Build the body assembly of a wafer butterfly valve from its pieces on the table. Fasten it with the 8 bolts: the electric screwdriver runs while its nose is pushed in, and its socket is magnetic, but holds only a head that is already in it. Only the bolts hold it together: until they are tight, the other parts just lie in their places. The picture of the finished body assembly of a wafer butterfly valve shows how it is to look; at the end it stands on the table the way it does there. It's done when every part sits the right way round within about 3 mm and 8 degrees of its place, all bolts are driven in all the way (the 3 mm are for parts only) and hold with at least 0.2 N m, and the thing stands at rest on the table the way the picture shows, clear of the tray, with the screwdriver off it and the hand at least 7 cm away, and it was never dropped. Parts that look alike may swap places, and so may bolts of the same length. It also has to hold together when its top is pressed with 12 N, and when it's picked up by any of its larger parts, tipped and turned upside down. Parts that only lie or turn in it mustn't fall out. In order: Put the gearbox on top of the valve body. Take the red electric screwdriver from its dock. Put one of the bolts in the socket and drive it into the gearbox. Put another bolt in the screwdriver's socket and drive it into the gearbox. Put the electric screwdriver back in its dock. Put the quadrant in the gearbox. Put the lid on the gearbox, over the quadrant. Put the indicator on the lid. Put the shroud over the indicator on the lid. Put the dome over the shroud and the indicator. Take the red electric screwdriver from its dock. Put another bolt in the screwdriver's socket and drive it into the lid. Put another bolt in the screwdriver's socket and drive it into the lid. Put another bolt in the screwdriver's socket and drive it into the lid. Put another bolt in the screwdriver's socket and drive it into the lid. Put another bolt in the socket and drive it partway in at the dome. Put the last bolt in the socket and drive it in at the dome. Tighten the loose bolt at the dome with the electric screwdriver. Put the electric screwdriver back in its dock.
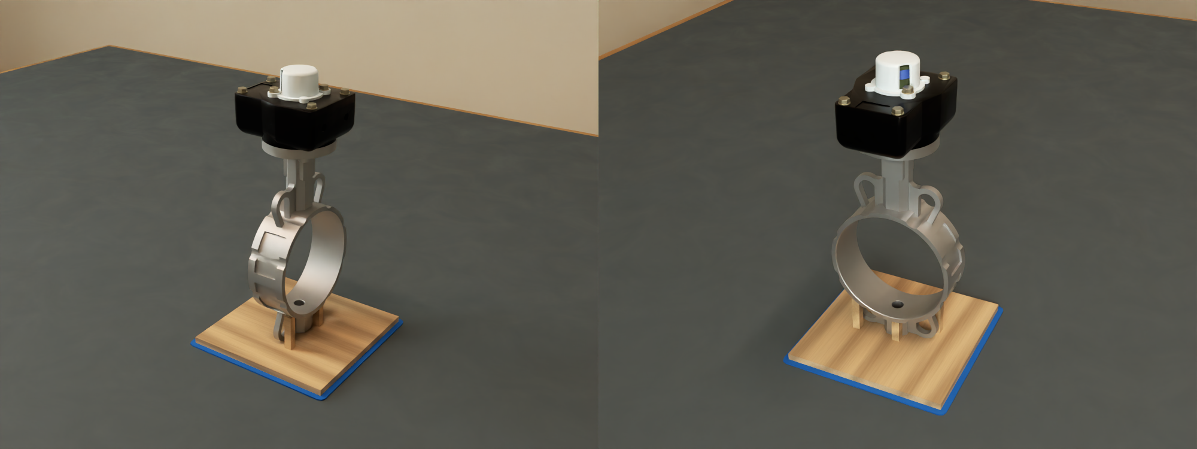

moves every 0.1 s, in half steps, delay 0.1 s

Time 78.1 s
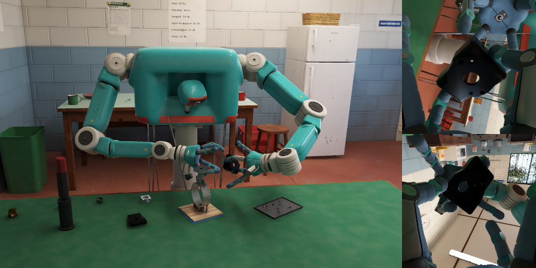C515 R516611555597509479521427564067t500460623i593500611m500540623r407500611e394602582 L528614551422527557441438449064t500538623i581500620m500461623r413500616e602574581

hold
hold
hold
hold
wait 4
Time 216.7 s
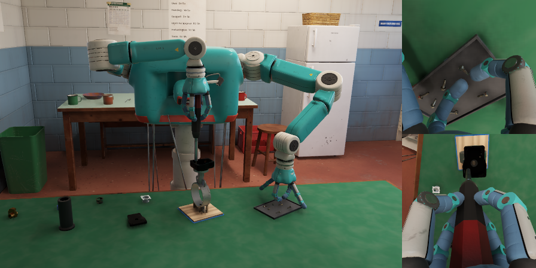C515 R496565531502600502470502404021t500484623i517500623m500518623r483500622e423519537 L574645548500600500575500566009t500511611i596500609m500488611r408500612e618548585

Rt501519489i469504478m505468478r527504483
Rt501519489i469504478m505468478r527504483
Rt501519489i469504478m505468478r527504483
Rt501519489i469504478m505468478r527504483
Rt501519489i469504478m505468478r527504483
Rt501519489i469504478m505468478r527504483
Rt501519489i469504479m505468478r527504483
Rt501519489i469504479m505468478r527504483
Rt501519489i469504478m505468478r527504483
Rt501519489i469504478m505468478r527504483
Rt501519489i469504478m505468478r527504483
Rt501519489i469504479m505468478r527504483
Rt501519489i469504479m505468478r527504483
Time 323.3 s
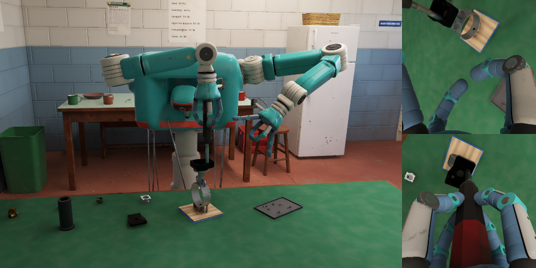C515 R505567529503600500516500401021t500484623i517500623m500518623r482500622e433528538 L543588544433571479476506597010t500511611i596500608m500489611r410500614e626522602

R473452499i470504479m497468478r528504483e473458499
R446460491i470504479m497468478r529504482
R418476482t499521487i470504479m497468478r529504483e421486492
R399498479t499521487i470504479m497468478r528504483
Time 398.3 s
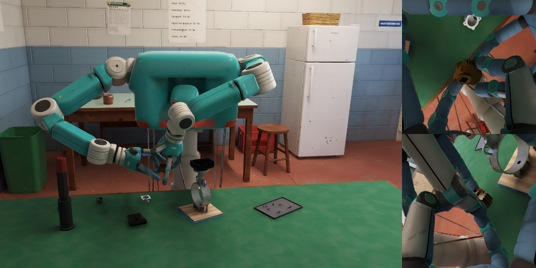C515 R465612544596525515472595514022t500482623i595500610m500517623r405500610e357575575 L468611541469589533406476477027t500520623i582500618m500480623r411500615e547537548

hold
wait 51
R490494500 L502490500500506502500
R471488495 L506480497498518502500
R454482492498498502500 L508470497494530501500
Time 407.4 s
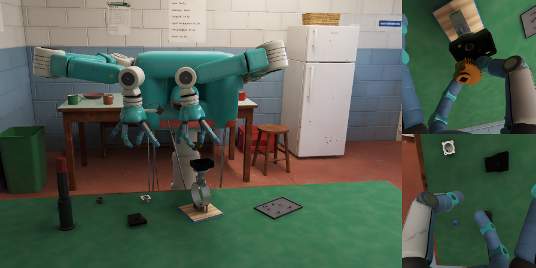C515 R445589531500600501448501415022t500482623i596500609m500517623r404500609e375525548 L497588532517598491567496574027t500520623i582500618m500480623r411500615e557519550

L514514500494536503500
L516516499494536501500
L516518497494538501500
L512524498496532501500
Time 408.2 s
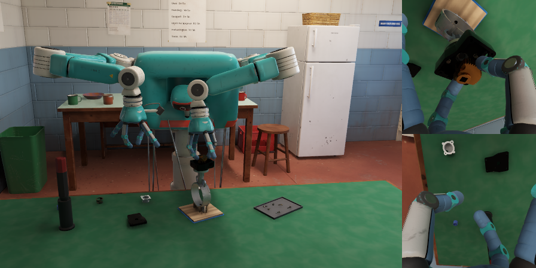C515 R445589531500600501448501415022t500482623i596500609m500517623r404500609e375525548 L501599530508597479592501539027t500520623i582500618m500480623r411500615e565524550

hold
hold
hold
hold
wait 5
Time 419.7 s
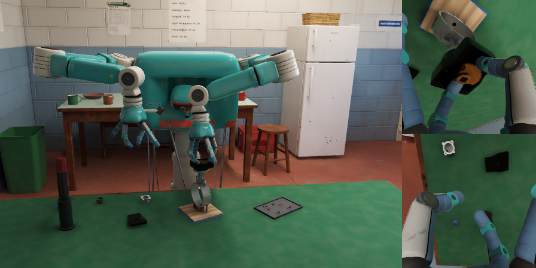C515 R445589531500600501448501415022t500482623i596500609m500517623r404500609e375525548 L502603530508597478592501538027t500520623i582500618m500480622r411500615e565526549

Lm500506498
Lt500496499
L500498502
hold
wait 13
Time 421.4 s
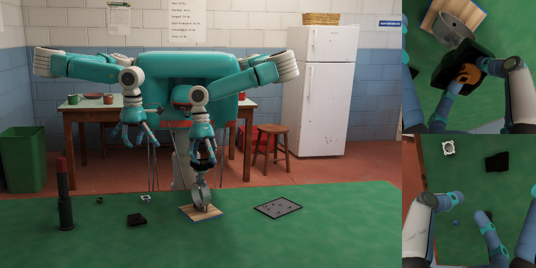C515 R445589531500600501448501415022t500482623i596500609m500517623r404500609e375525548 L502603530508597478592501538026t500520623i582500618m500480623r411500615e565527549

Lt500496498
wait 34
Lt500497499m500505499
Lt500499500m500502500
Lt500501500m500499500
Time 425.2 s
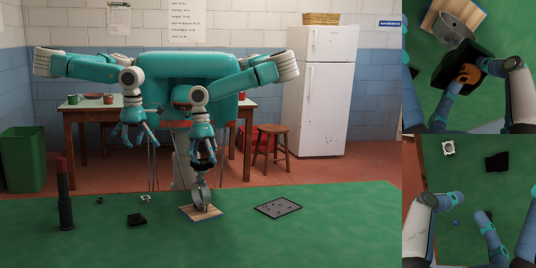C515 R445589531500600501448501415022t500482623i596500609m500517623r404500609e375525548 L502603530508597478592501538026t500519623i582500618m500480623r411500615e565527549

Lt500502500m500498500
hold
Lm500498500
hold
hold
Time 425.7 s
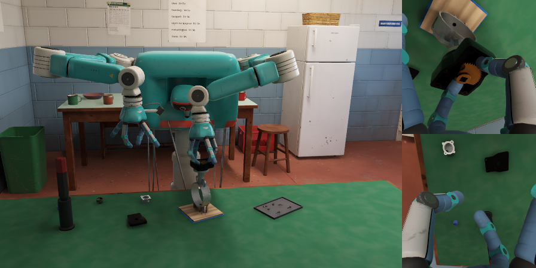C515 R445589531500600501448501415022t500482623i596500609m500517623r404500609e375525548 L502603530508597478592501538027t500520622i582500618m500480622r411500615e565527549

L500496502t500502500m500497500
Lt500503501
hold
Lt500503501m500497501
hold
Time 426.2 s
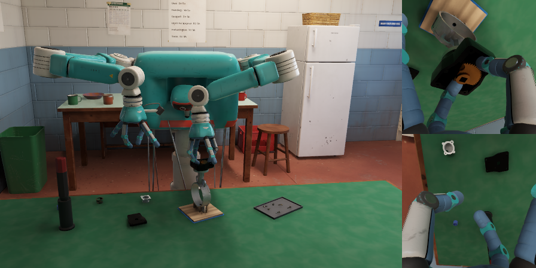C515 R445589531500600501448501415022t500482623i596500609m500517623r404500609e375525548 L502603530508597478592501538028t500520622i582500618m500479622r411500615e565527550

Lt500503501
Lt500504501
hold
Lm500497502
Lt500504501m500496502
hold
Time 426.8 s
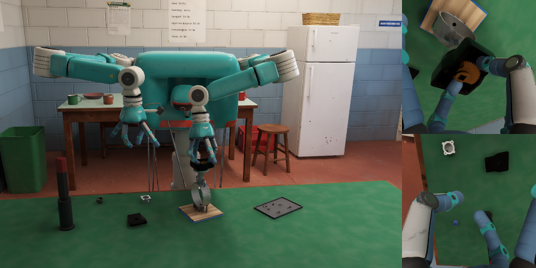C515 R445589531500600501448501415022t500482623i596500609m500517623r404500609e375525548 L502603530508597478592501538029t500521622i582500618m500479622r411500615e565527550

Lt500504501
hold
hold
hold
Lt500505502
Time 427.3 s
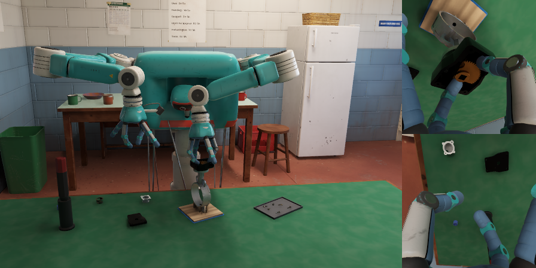C515 R445589531500600501448501415022t500482623i596500609m500517623r404500609e375525548 L502603530508597478592501538029t500521622i582500618m500479623r411500615e565526550

Lm500495501
hold
hold
hold
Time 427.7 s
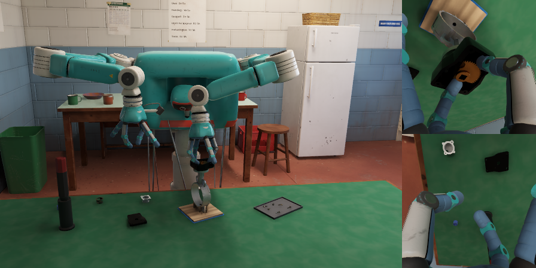C515 R445589531500600501448501415022t500482623i596500609m500517623r404500609e375525548 L502603530508597478592501538029t500521623i582500618m500479622r411500615e565526550

hold
Lt500505502
hold
hold
Lm500495502
Lt500506502
hold
Lt500506501
Lm500494501
hold
hold
hold
Lm500494502
hold
Lt500506502
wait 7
Lm500493502
hold
Lt500506502
Lt500506503
hold
hold
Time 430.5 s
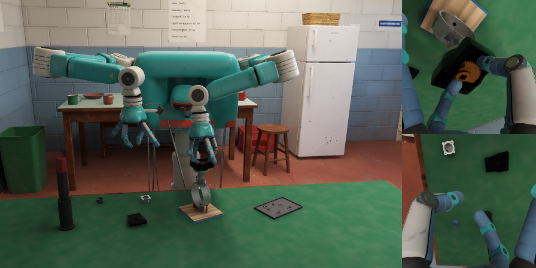C515 R445589531500600501448501415022t500482623i596500609m500517623r404500609e375525548 L502603530508597478592501538030t500521623i582500618m500478622r411500615e565526549

hold
Lm500494502
hold
Lt500506501
hold
Lt500505501
hold
hold
Lt500505501
hold
hold
hold
hold
Lt500504501
hold
hold
L500500502
Lm500495502
hold
hold
hold
Lm500495501
hold
Lt500503501
hold
hold
hold
hold
Lt500503502
hold
hold
Lt500503501
hold
hold
Lm500496501
hold
hold
hold
hold
hold
Lt500503500
hold
hold
Lm500496501
Lt500502501
hold
hold
hold
hold
Lm500497501
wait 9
Lt500502501
hold
Lm500498502
hold
hold
R501508496500492500500t500492500m500508500 L500496502
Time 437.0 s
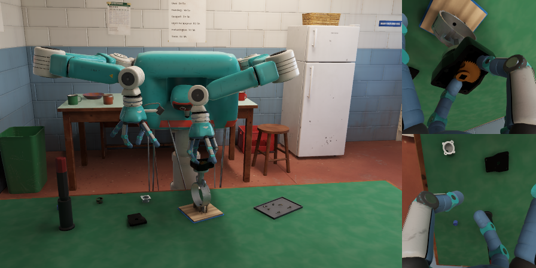C515 R445589531500600501448501415022t500482623i596500609m500517623r404500609e375525548 L502602530508597478592501538030t500521623i582500618m500478623r411500615e565526550

R500526488500480500500t500483500m500517500 L501488504
R500542480500470500500t500476500m500524500 L501478504m500498500
R504548477498464498500t500477500m500525500 L500468502t500501501m500501499
R506550477498462498500 L504458501500498500500i504500498r498500498
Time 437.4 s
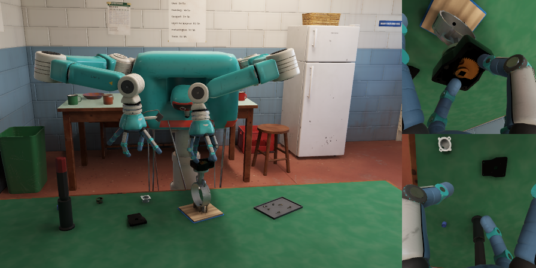C515 R445596528500600501463501407057t500464624i596500609m500534623r404500609e376529547 L502600531509597478592501538033t500523623i582500618m500476624r411500615e566525550

R504548475500462500500 L513452504502494502500t500499500i509500495m500501499r495500496e514466508
R502550475500464500500 L528458509503484504500t500500499i511500493r496500497
R500552476498464500500 L541476515503474504500i509500493
R501552473498462498500 L552490521505468505500i505500495r496500497
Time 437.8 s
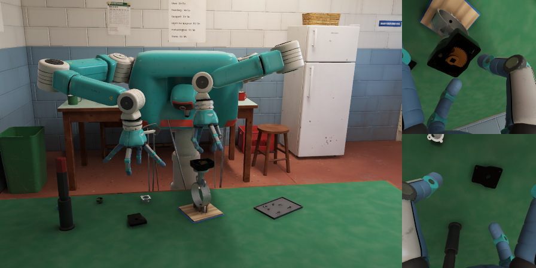C515 R446609522500600501493501400081t500453623i596500609m500547623r404500609e380537544 L508592532509598480587502549032t500523623i592500612m500478623r408500612e572519552

R503550469500462500500 L559492522505466507500r496500497
R503548471500464500500 L559492522505466507500i502500498
R506548475498464498500 L559494522505464505500i502500498r497500497
R504550477498462498500 L557494522507464505500i502500498
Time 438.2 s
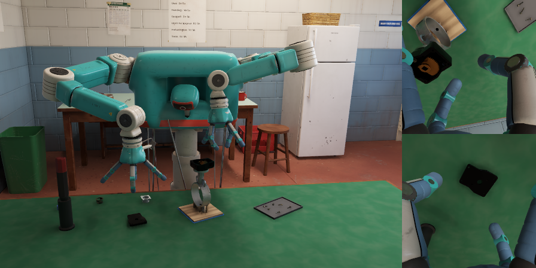C515 R447619516500600501517501402081t500453623i596500609m500547623r404500609e383543543 L519591536508599486574504567032t500523623i591500613m500478623r405500610e581518555

R502552477500462500500 L556492521507466505500
R503550481500470500500 L556492520505466507500
R502548489498482500500 L556494520505466507500
R502534498 L557494522505466505500
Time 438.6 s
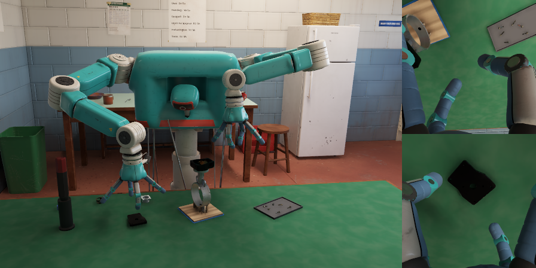C515 R447632511500600501541501409081t500453623i596500609m500547623r404500609e388551542 L532590541506600493552503586032t500523623i590500614m500478623r404500608e597518564

R500514500 L557494522505466505500
L557494522505466507500
R498496502500500500500 L557494524505466507500e549492550
L553494523505468505500
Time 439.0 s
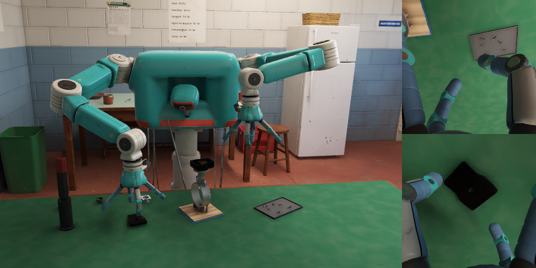C515 R447634511500600500542500409081t500453623i596500609m500547623r404500609e388553543 L543590545503600497531502595032t500523623i590500614m500478623r404500608e605518571

L546492518505472503500
R500496502 L533494513505480503500
L515494505502490502500
hold
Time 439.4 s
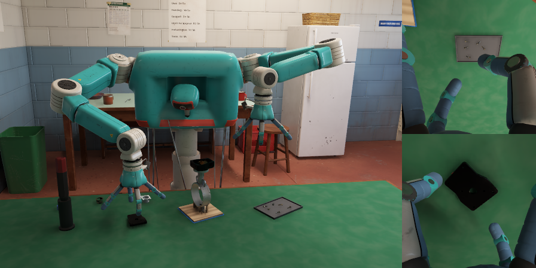C515 R447634511500600501542500409081t500453623i596500609m500547623r404500609e388552543 L552589548500600501513499599032t500523623i590500614m500478623r404500608e614517580

hold
hold
hold
hold
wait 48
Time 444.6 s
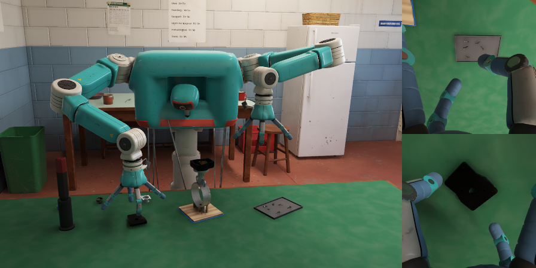C515 R447634511500600501542500409081t500453623i596500609m500547623r404500609e388552543 L552589548500600501513499599032t500523623i590500614m500478623r404500608e614517580

R500514502
R503538504500500498500
R505548505
R505542503
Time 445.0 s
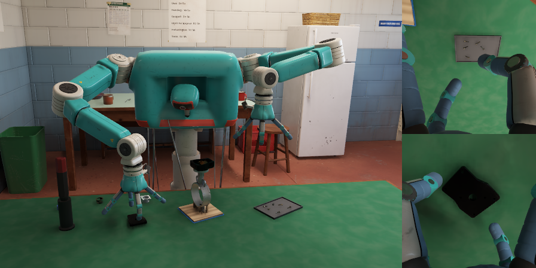C515 R448640511501600501542500409081t500453623i596500609m500547623r404500609e389555543 L552589548500600501513499599032t500523623i590500614m500478623r404500608e614517580

R502530502e510514498
R500518502
R498506502
hold
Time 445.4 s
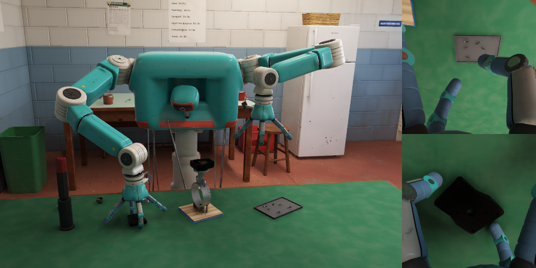C515 R448646511501600500542500409081t500453623i596500609m500547623r404500609e391559543 L552589548500600501513499599032t500523623i590500614m500478623r404500608e614517581

hold
hold
hold
Rt500499500
hold
hold
hold
hold
Rm500500501
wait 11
Rm500500499
hold
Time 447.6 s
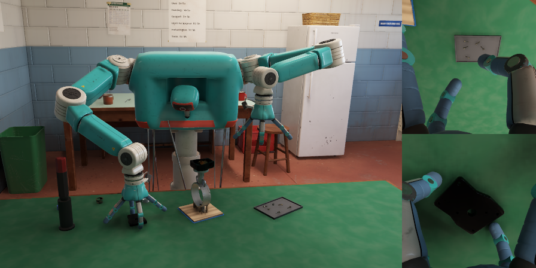C515 R448646512501600500542499409082t500452623i596500609m500548623r404500609e391559543 L552589548500600501513499599032t500523623i590500614m500478623r404500608e614517580

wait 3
Rm500500501
Rt500505500m500494501
Rt500512500m500487501
hold
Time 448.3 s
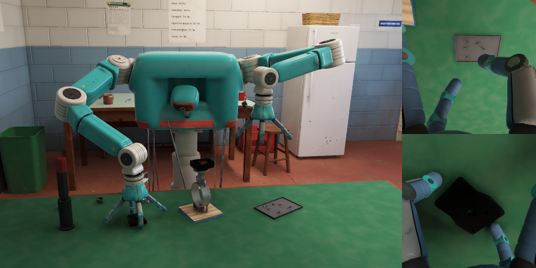C515 R448646512501600500542500409081t500453623i596500609m500548623r404500609e391559543 L552589548500600501513499599032t500523623i590500614m500478623r404500608e614517580

R498500502t500507500m500488500
R498500502502498500500t500504499i499500500m500494499r501500501
Ri497500502m500494499r504500503
Rt500505499i497500503m500493499r505500504
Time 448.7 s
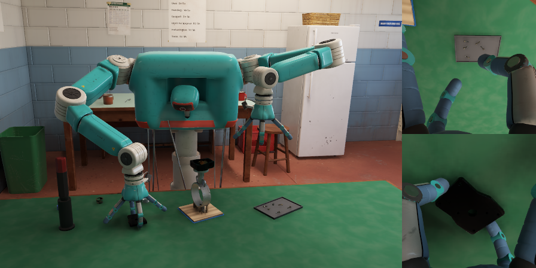C515 R448646511502600500543500410066t500462623i595500610m500541623r404500609e391559543 L552589548500600501513499599032t500523623i590500614m500478623r404500608e614517580

R498500502500500500500i498500502
Rr505500504
Rr505500504
Ri499500501
